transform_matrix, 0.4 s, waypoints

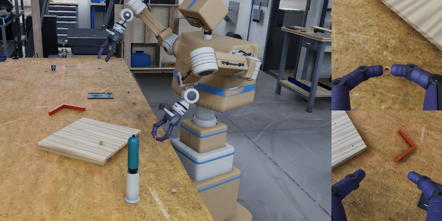R 426 -321 1049, 53 0 -85, 0 -100 0, 70, tips 0 -44 146, 0 43 147. L 420 174 804, 66 -7 -74, -10 -100 0, 9, tips 0 13 129, 0 -12 129. Base. Camera 1151 1299 1440, -53 -77 -35, -83 55 5
right matrix: 0.851 -0.003 0.526 0.426 -0.003 -1.000 0.000 -0.321 0.526 -0.001 -0.851 1.049; gripper: 0.070; thumb: 0.000 -0.044 0.146; index: 0.000 0.043 0.147
left matrix: 0.741 -0.098 0.664 0.420 -0.072 -0.995 -0.067 0.174 0.667 0.002 -0.745 0.804; gripper: 0.009; thumb: 0.000 0.013 0.129; index: 0.000 -0.012 0.129
base: 0.000 0.000 0.000

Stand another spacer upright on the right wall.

right matrix: 0.851 -0.002 0.525 0.426 -0.002 -1.000 -0.001 -0.321 0.525 0.000 -0.851 1.049
left matrix: 0.736 -0.199 0.647 0.443 -0.148 -0.980 -0.132 0.116 0.660 0.001 -0.751 0.825; gripper: 0.000; thumb: 0.000 0.011 0.128; index: 0.000 -0.008 0.127
